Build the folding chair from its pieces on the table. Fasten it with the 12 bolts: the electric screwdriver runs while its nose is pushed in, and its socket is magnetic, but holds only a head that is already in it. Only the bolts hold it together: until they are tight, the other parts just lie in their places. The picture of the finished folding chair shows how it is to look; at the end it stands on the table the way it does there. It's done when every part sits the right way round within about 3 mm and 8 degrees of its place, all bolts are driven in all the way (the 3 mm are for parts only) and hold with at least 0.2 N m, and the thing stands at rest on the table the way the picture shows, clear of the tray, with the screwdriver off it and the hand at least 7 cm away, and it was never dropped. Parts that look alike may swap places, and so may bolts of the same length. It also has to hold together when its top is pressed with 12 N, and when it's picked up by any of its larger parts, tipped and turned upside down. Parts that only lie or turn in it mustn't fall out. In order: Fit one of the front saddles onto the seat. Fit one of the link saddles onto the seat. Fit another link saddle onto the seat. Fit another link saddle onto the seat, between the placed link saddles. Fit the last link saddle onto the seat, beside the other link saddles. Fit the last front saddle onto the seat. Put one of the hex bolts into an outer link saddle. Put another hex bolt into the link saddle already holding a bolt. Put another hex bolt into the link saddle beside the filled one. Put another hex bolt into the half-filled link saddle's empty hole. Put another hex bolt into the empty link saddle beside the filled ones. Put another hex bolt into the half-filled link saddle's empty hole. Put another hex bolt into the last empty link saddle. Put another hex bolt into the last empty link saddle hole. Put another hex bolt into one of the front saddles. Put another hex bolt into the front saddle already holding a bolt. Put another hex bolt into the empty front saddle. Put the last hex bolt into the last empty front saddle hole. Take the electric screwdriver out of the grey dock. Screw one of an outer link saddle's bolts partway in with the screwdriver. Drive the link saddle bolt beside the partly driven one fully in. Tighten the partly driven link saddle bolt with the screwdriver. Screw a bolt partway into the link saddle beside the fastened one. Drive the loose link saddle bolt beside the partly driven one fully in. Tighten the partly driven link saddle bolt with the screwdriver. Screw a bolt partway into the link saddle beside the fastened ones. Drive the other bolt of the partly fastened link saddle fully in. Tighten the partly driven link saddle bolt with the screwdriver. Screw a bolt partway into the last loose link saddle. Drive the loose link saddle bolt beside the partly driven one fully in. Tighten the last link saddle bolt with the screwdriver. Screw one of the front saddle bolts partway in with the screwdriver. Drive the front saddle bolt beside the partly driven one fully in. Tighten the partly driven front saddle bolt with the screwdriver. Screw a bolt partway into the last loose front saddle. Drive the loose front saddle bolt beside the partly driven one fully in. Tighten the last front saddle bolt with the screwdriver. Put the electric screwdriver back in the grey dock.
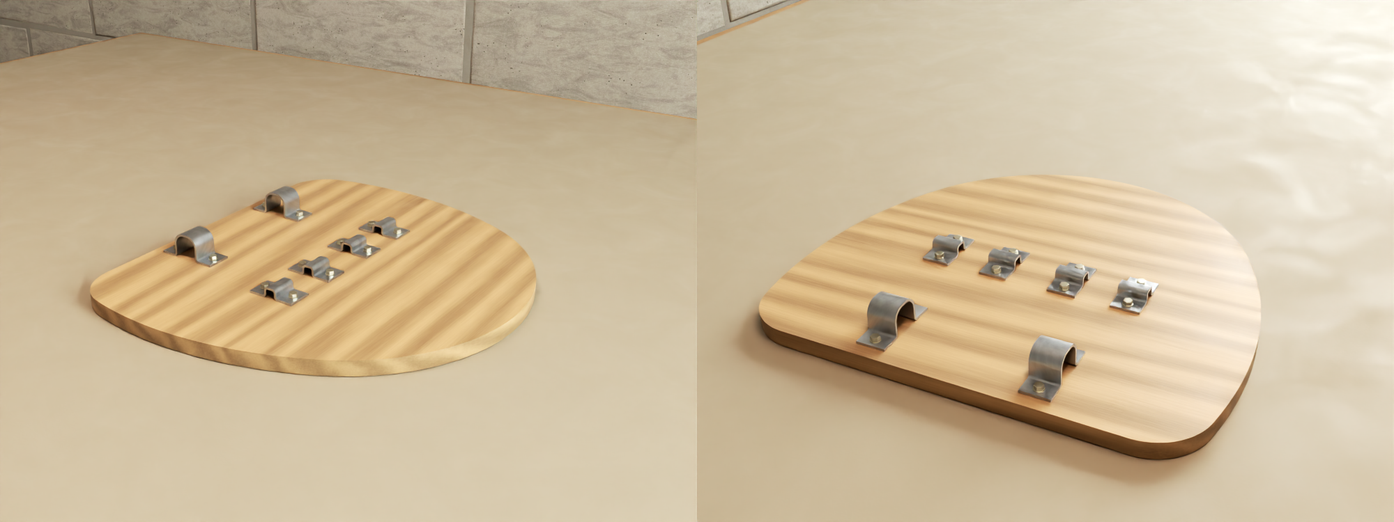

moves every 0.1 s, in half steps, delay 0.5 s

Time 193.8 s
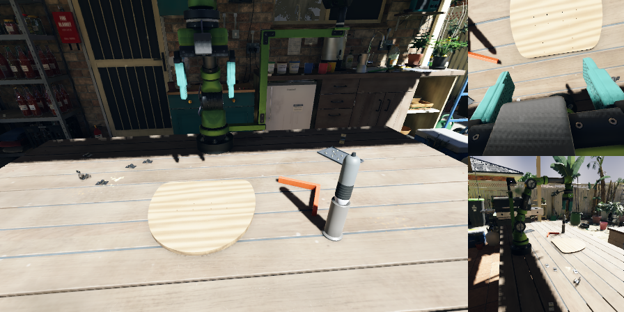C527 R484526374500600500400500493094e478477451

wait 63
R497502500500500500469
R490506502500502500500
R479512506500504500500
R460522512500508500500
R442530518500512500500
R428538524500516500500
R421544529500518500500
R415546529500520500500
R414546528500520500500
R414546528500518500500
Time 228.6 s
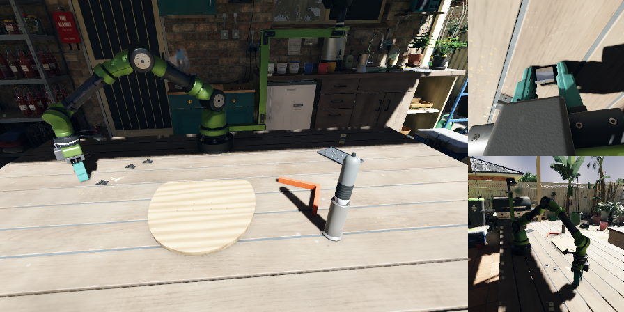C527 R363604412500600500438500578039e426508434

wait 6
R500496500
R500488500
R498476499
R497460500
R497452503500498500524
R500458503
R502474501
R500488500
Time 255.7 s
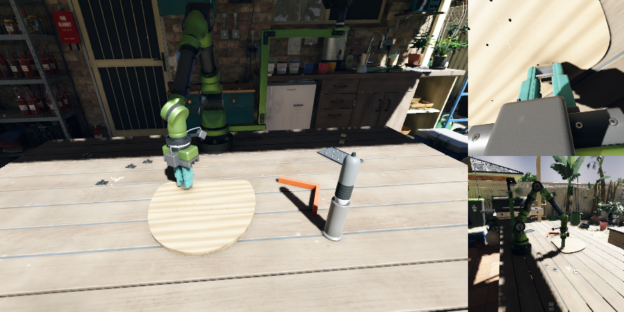C527 R459598390500600499412500547020e475482439

R500500500500500500511
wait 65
R500494500
R500486500
R500478497498496499500
R500472497495490496532
R500472494492480491500
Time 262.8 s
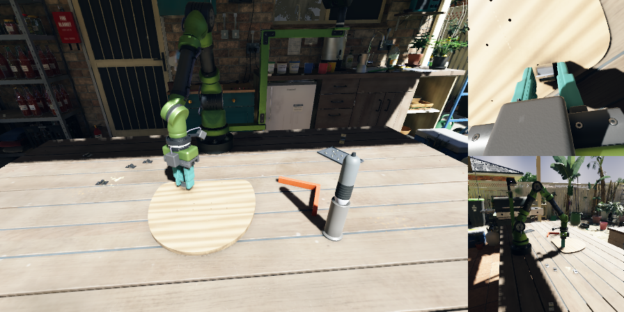C527 R459598390500600499412500547031e475482439

R498476493489470485500
R498482490484460478500
R498490490484452473500
R498492490485446471500
R498492490488444468500
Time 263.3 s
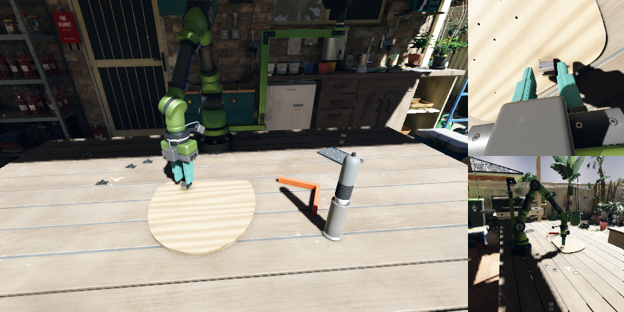C527 R459591389505600495407507537036e474479444

R499492492491444468500
R500492494494444468500
R497492497498444466500
R494492498501444466500
R494492500503444466500
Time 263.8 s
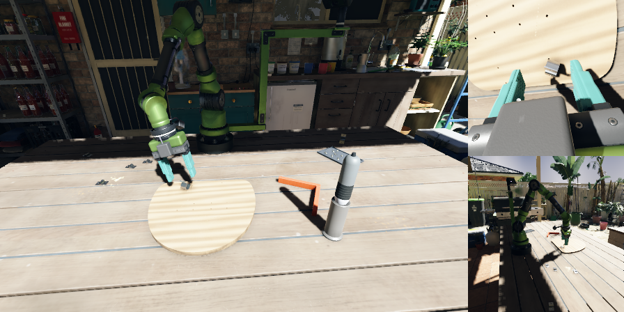C527 R458588386534594492406533490063e463481444

R496492502505444467500
R495492503507448471500
R495492503508456475500
R496494502507468483500
R499498502505480491500
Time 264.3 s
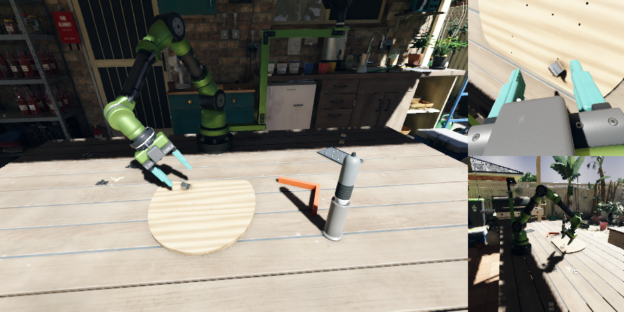C527 R457586386559579517437559449063e449491433

hold
R500500500501498498500
hold
hold
hold
